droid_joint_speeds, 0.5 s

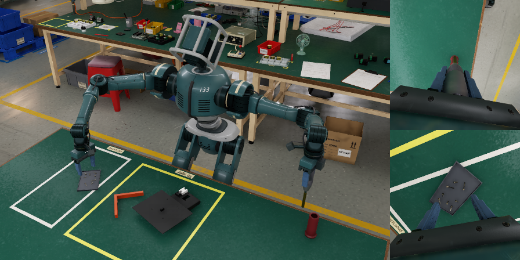R joints 97 49 -115 77 -80 71 -60, 533 -350 77, 0 0 -100, 100 -9 0, 72. L joints 98 87 -77 73 -96 110 -114, 356 627 261, 0 -1 -100, -99 17 0, 37. Torso joints 345. Base. Camera 1550 816 1202, -74 -42 -53, -49 87 -1

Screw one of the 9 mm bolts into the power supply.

[-0.10, -0.08, 0.08, -0.08, -0.04, 0.00, -1.05, 0.92, 0.00, 0.00, 0.00, 0.00, 0.00, 0.00, 0.00, 1.00, 0.000, 0.000, 0.000, 0.000]
